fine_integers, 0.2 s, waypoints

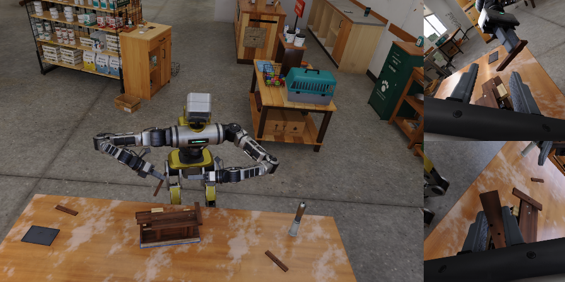R 314 -227 272, 16 80 -58, 71 31 63, 23. L 392 -91 322, -23 -96 -14, -66 26 -70, 46. Base. Camera 1472 -316 1346, -78 23 -58, 22 97 8
31447,-22681,27153,-11229,-23558,-13023,2273,39213,-9116,32226,5313,-19145,15060,4619,0,0,0

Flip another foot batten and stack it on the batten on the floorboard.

34287,-17442,31758,-9797,-18802,-18210,0,39238,-9233,32169,5320,-19101,15100,4619,1,3,2
